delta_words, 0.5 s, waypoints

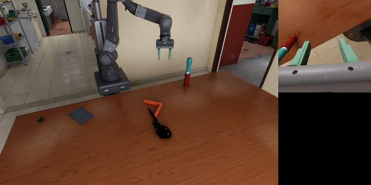R 151 429 1076, 0 100 0, -99 0 11, 58. Base. Camera 703, -2 55 84, 100 4 0

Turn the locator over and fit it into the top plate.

R left 107 down 27 near 35 ccw 6 B500500500
